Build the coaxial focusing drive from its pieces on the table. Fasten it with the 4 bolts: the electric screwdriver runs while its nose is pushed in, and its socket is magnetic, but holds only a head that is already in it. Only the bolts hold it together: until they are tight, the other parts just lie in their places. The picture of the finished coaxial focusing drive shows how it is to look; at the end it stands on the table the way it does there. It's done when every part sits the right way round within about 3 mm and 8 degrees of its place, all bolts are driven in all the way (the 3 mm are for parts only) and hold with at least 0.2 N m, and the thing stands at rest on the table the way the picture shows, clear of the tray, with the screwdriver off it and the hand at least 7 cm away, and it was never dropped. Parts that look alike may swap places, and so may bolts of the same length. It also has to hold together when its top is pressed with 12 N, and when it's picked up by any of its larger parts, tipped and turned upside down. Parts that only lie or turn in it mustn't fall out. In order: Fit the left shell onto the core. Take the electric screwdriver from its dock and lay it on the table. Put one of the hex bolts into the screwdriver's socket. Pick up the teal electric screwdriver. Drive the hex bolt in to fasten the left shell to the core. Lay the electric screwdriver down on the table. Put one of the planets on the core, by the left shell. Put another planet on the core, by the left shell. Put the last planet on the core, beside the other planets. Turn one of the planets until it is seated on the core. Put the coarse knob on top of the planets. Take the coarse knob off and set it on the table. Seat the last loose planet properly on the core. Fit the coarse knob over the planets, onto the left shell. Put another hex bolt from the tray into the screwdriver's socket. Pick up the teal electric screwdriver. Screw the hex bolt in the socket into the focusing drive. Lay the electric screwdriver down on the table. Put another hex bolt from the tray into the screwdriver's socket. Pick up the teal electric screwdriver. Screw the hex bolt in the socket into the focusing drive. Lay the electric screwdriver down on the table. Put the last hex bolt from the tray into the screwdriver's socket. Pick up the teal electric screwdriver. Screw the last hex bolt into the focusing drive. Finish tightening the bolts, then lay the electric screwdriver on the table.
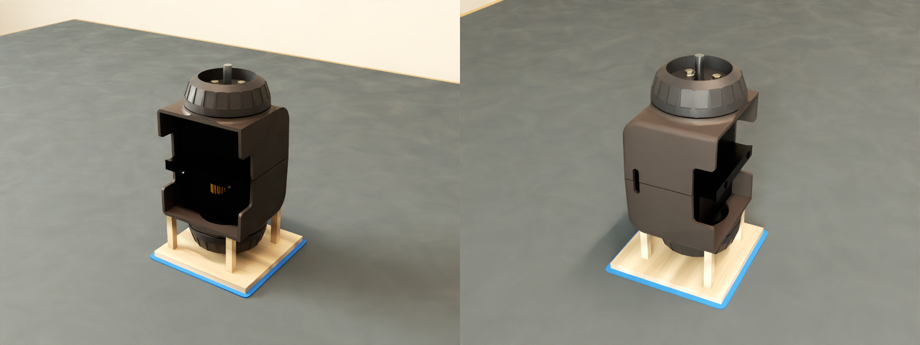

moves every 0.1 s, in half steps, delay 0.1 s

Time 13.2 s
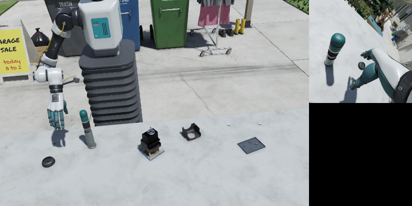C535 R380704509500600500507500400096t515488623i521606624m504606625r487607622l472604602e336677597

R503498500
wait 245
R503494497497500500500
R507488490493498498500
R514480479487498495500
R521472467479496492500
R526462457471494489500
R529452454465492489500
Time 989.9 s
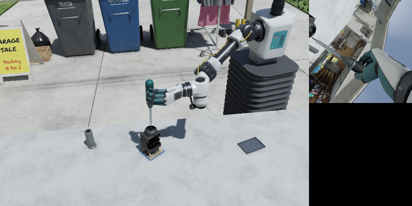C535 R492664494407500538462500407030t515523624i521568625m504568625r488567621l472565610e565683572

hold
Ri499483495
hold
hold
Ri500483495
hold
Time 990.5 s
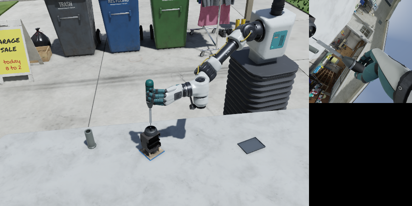C535 R492664494407500538462500407030t515523624i520568625m504568625r488567621l472565610e565683572

hold
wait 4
Rt498532488
hold
hold
R498496504501502499500
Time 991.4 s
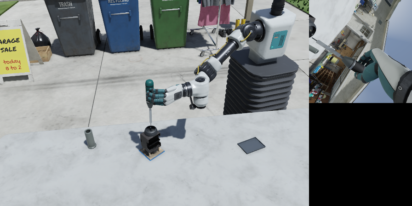C535 R492664494407500538462500407030t515523624i521568625m504568625r488568621l472565610e565683572

R493496504503500494500
R489502502503500494500
R490508504503500494500
R496516504t498532489
R500516503
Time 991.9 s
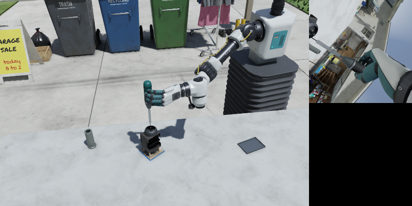C535 R489666494408502538462503408030t515523624i521568625m504568625r488568621l472565610e566682571

R501512504
hold
hold
hold
R503494503
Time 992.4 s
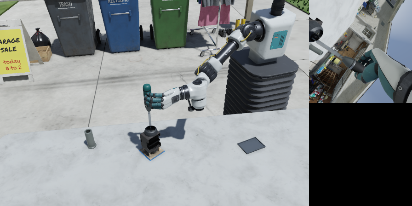C535 R489669494408503538462504408030t515523624i521568625m504568625r488568621l472565610e566683571

hold
hold
hold
hold
Rt499532489
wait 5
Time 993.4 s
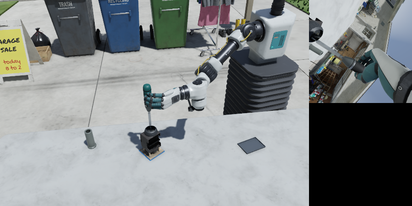C535 R489669494408503538462504408030t515523624i521568625m504568625r488568621l472565610e566683571

hold
hold
hold
hold
hold
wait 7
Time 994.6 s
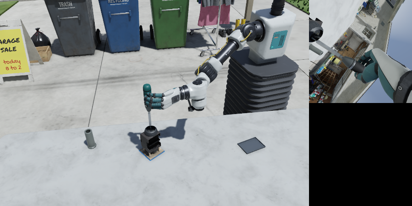C535 R489669494408503538462504408030t515523624i521568625m504568625r488568621l472565610e566683571

Rm500488495
hold
hold
hold
hold
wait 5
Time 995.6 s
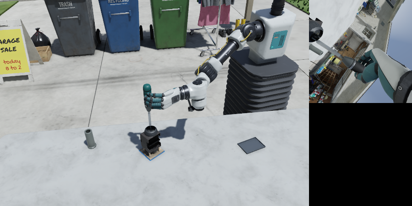C535 R489669494408503538462504408030t515523624i521568625m504568625r488568621l472565610e566683571

hold
hold
hold
Rm501487495
hold
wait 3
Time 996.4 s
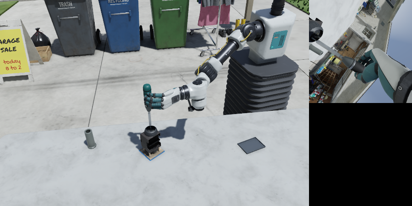C535 R489669494408503538462504408030t515523624i521568625m504568625r488568621l472565610e566683571

hold
hold
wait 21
Rm500487494
Ri500484495
hold
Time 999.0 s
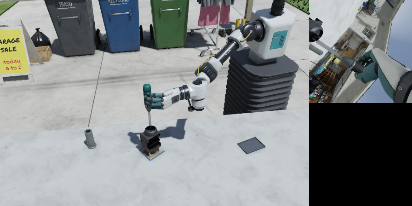C535 R489669494408503538462504408030t515523624i521568625m504568625r488568621l472565610e566683571

hold
Rt500532489
hold
hold
Rt499532489
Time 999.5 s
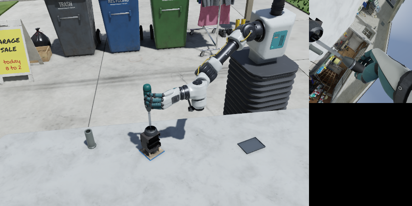C535 R489669494408503538462504408030t515523624i521568625m504568625r488567621l472565610e566683571

hold
hold
hold
hold
hold
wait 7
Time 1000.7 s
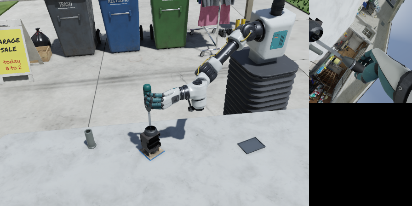C535 R489669494408503538462504408030t515523624i521568625m504568625r488567621l472565610e566683571

hold
hold
hold
hold
hold
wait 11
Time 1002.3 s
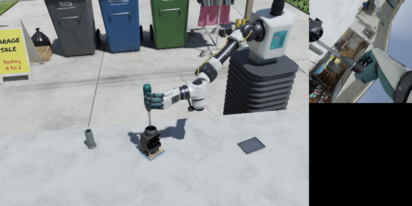C535 R489669494408503538462504408030t515523624i521568625m504568625r488567621l472565610e566683571

hold
hold
R503496503
R503498503
R503500503
hold
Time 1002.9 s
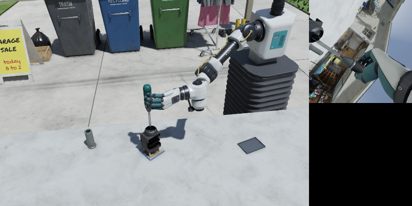C535 R489670494408503538462504408030t515523624i521568625m504568625r488567621l472565610e566683571

R503498503m501487495
hold
R501498504
hold
Rm500488495
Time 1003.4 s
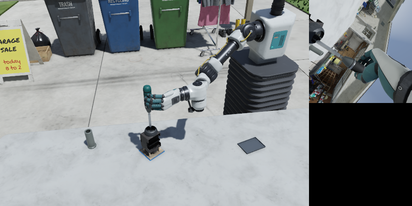C535 R489671494408503538462504408030t515523624i521568625m505568625r488567621l472565610e566684571

R503496506
hold
R504498504
R503496503i499483495
hold
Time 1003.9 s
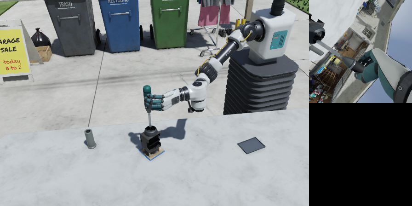C535 R489671494408503538462504408030t515523624i521568625m504568625r488567621l472565610e566684571

hold
hold
hold
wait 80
R503496503
hold
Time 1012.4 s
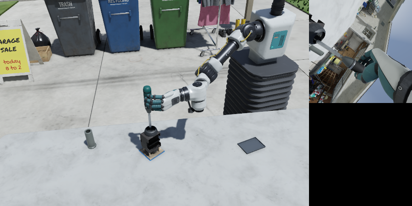C535 R489671494408503538462504408030t515523624i521568625m504568625r488567621l472565610e566684571

R501498504
R501498504
hold
R504498504
R504498504
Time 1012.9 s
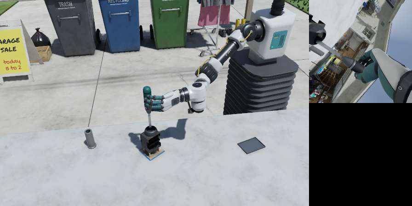C535 R489672494408503538462504408030t515523624i521568625m504568625r488567621l472565610e567684571

hold
R501498504
R501500504
hold
Rm501487495
hold
R501500504
Rm500488495
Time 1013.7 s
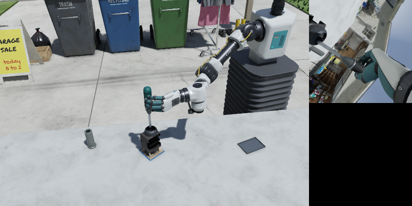C535 R489673494408503538462504408030t515523624i521568625m505568625r488567621l472565610e567684571

R501500504
hold
R501500504
Rt500532489m501487495
R503502503
hold
Rm500488495
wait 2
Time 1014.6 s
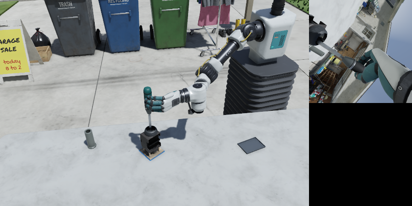C535 R489673494408502538462504408030t515523624i521568625m505568625r488567621l472565610e567685572

R500502503
hold
Rm501487495
hold
R501502504
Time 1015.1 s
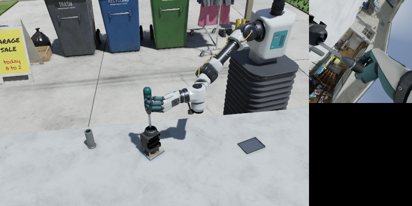C535 R489673494408502538462504408030t515523624i521568625m504568625r488567621l472565610e567685571

Rm500488495
R503502506t501532489
hold
hold
R503502503
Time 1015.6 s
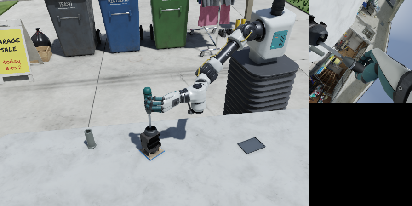C535 R489674494408502538462504408030t515523624i521568625m504568625r488567621l472565610e566685572

hold
hold
hold
R500502503
hold
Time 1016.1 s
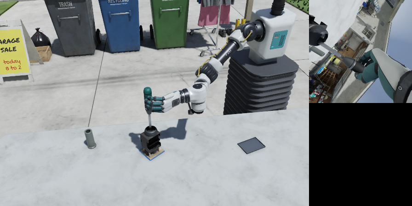C535 R489674494408502538462504408030t515523624i521568625m504568625r488567621l472565610e567685572

hold
R503502503
R503504503
hold
hold
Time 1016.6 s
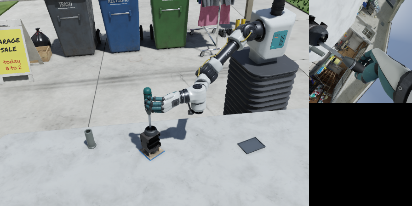C535 R489674494408502538462504408030t515523624i521568625m504568625r488567621l472565610e567685572

hold
hold
Rr500495499
R503504503
hold
